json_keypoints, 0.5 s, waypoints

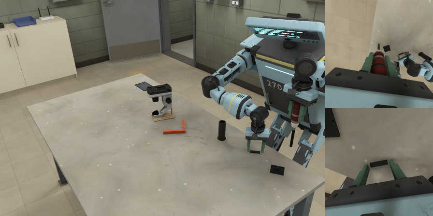R 320 37 23, 0 0 -100, 70 -72 0, 58. L 437 298 384, 0 0 -100, 0 -100 0, 31. Base. Camera 1365 860 983, -45 -75 -48, -84 54 -6
{"right": {"points": [320.4, 37.5, 142.7, 293.3, 65.4, 22.7, 347.6, 9.4, 22.7]}, "left": {"points": [438.0, 298.2, 503.8, 437.5, 272.5, 383.9, 437.4, 323.6, 383.8]}, "base": [0.0, 0.0, 0.000]}

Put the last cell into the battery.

{"right": {"points": [320.3, 37.1, 143.2, 295.4, 63.5, 23.3, 345.1, 11.5, 23.1]}, "left": {"points": [437.7, 297.8, 504.6, 437.6, 277.4, 384.6, 437.0, 318.5, 384.6]}, "base": [0.0, 0.2, 0.000]}
